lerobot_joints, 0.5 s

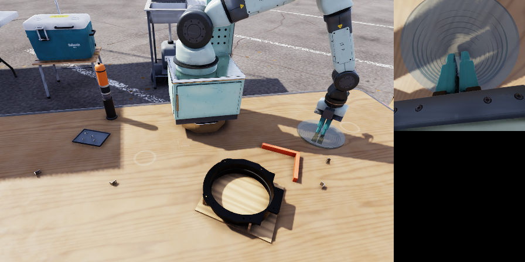R joints -72 60 -4 94 8 26 111, 181 444 29, 0 0 -100, 75 66 0, 9. Camera 814 -186 591, -77 16 -62, 18 98 2
{"j1.pos": -72.0, "j2.pos": 60.4, "j3.pos": -4.4, "j4.pos": 94.4, "j5.pos": 8.4, "j6.pos": 25.6, "j7.pos": 111.1, "grip.pos": 10}

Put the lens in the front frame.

{"j1.pos": -67.1, "j2.pos": 52.8, "j3.pos": -2.4, "j4.pos": 102.4, "j5.pos": 4.5, "j6.pos": 25.0, "j7.pos": 101.8, "grip.pos": 0}
